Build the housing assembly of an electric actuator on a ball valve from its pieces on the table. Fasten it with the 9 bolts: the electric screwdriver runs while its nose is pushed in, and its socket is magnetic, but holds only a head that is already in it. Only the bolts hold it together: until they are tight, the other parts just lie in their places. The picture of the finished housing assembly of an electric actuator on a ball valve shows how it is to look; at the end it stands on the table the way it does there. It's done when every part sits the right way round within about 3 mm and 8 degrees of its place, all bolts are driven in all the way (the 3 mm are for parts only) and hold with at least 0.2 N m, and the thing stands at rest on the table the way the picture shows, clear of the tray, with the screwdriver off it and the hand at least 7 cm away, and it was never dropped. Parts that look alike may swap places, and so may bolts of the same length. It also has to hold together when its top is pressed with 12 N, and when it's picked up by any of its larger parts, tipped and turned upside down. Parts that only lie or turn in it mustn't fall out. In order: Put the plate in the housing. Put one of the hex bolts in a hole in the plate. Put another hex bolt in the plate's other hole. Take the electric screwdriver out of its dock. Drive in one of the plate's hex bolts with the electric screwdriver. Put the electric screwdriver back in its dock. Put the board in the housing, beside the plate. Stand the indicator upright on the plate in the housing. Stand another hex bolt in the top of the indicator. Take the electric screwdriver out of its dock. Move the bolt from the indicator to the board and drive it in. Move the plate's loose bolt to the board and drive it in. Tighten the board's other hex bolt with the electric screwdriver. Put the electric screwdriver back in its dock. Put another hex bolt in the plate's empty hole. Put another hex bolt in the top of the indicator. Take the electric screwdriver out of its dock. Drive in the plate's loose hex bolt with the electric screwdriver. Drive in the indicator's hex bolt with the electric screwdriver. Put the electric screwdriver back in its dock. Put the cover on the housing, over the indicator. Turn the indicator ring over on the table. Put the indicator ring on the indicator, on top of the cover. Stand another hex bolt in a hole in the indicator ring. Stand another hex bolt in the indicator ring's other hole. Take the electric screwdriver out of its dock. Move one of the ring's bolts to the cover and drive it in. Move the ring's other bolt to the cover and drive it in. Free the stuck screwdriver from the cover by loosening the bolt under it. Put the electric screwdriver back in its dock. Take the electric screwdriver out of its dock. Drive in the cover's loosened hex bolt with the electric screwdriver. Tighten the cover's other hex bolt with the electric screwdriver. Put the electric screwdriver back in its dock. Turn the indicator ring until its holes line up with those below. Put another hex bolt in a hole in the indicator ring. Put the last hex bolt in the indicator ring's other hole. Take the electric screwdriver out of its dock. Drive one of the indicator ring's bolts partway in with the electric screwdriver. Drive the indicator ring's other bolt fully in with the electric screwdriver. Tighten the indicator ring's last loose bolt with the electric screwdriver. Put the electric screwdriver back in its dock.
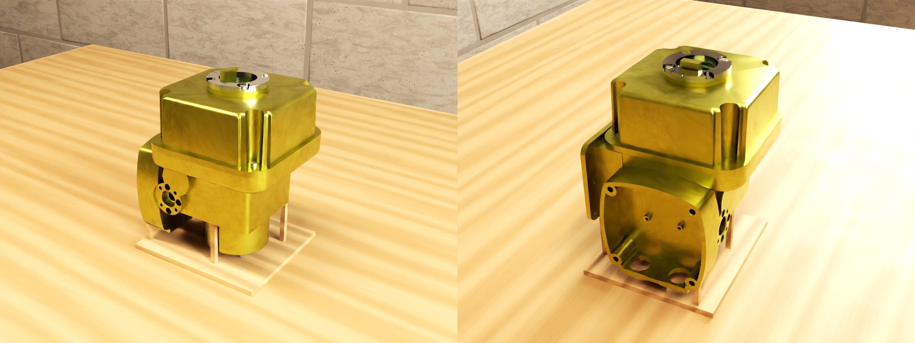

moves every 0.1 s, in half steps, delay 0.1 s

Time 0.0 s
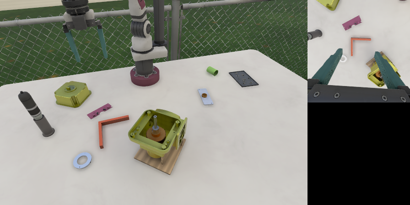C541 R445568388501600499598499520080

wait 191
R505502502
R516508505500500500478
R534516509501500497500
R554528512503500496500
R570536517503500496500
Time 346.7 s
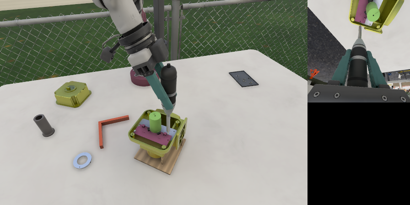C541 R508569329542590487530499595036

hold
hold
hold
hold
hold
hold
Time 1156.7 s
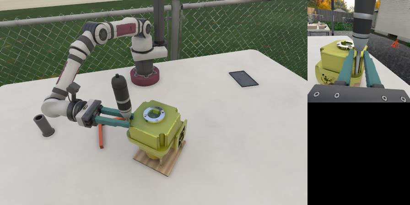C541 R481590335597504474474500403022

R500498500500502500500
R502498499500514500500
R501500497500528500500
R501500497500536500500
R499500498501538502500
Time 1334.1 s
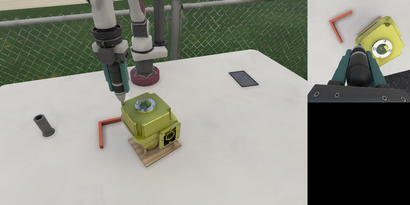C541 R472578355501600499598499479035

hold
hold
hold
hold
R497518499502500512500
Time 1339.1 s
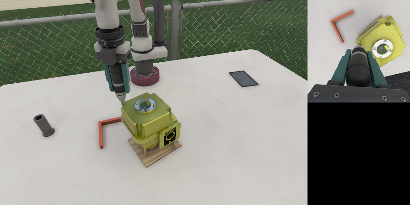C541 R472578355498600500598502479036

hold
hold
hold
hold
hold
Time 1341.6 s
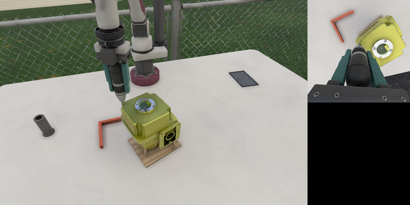C541 R472578355497600500598503478037

hold
R497522504508498527500
hold
hold
hold
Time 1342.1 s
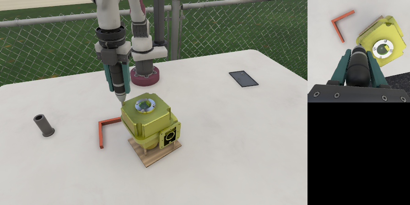C541 R472578355496600500598504479037

hold
hold
hold
R497520504507500526500
hold
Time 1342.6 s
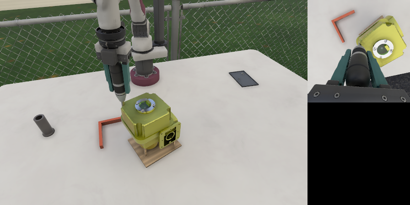C541 R472578355496600500598504479038

hold
hold
R497520504507500526500
R497522504508500527500
hold
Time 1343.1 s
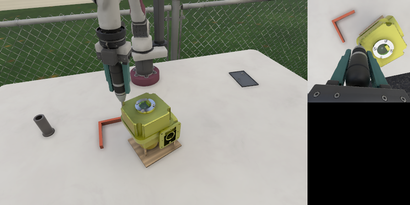C541 R472578355495600500598505479038

R498522505507500530500
hold
hold
hold
R498522505508500527500
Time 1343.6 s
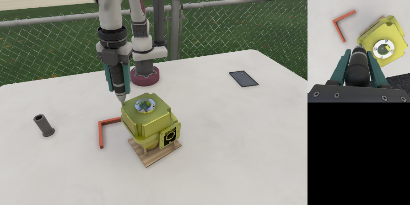C541 R472578355494600500598506479039

hold
hold
hold
hold
hold
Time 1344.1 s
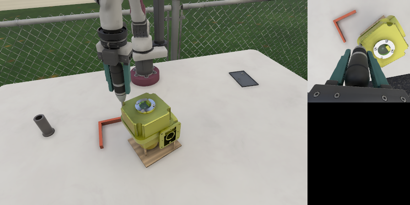C541 R472578355493600500597507479040

hold
R500520504508500523500
R500520504507500521500
R498520505505500518500
R498518505505500513500
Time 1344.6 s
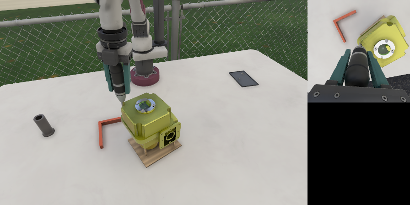C541 R471578355494600500598506479040

R500518504505500513500
R500516504504500512500
R500516504505500509500
R498514505505500509500
R498512505504500507500
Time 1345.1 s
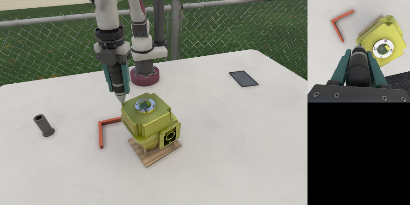C541 R472579355499600499598500479035

R496512505505500509490
R496510505505500509490
R497510504503500505490
hold
hold
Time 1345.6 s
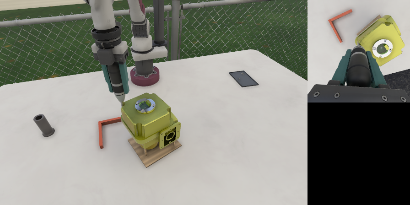C541 R471579355501600498598498479035

hold
hold
hold
hold
hold
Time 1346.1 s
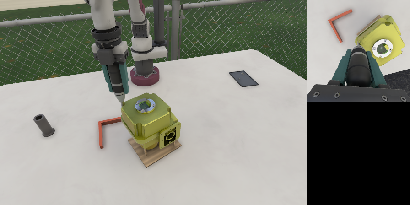C541 R471579355501600498598498479035

hold
hold
hold
hold
hold
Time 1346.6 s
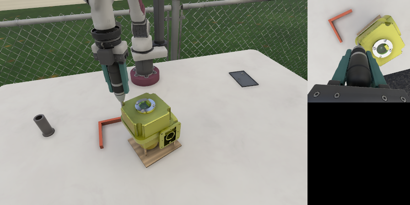C541 R471579355501600498598498479035

R498508505503500505500
R500506504
R500504504
R497504504505500504500
R497502504504500503500
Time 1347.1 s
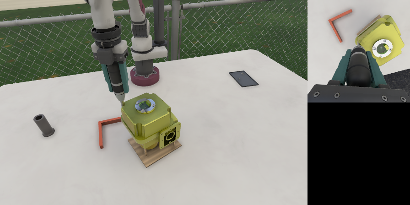C541 R471578355502600498598498479035

hold
R500502504
R499500503
R499500503504500503500
R500500504503500501500
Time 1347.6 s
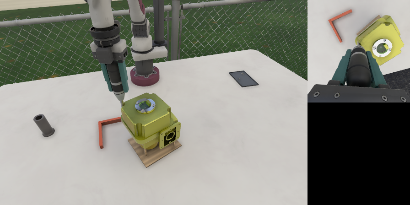C541 R471578355502600498598497479035

R500498504
R500496504
R499496503503500501500
hold
hold
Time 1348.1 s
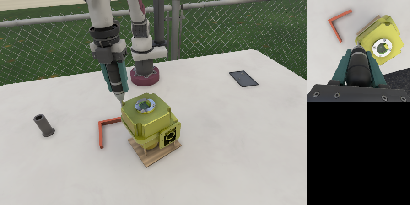C541 R471578355503600498598497479035

hold
hold
R500496504
hold
hold
